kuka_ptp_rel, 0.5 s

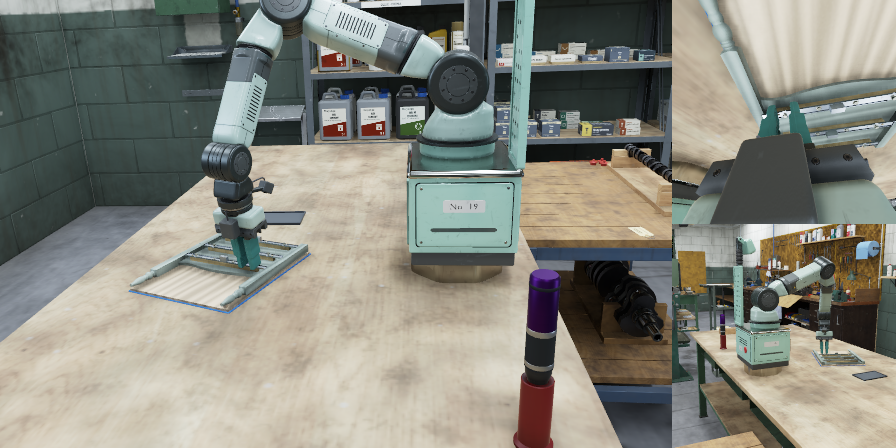R joints 3 60 28 105 -58 39 -4, 428 80 801, -6 -16 -99, 94 -34 0, 19. Camera 81 1213 1284, 13 -93 -33, -99 -12 -5

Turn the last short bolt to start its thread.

PTP_REL {A1 8.35, A2 -0.51, A3 4.12, A4 5.37, A5 -7.58, A6 -7.60, A7 -20.29}
